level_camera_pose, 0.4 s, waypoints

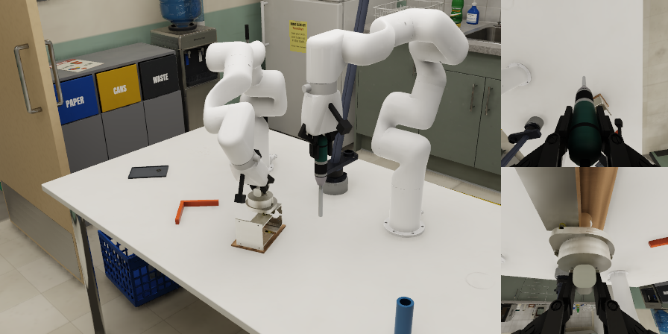R -11 787 1563, 26 82 51, -90 0 44, 27. L 154 583 1357, 0 100 -1, -87 -1 -49, 33. Camera 953, -2 42 91, 100 5 0
R497697641526582551410500544027 L539646589500600499413499451033

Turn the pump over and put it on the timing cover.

R497698641525582551410500544000 L539645589500600499413499451000
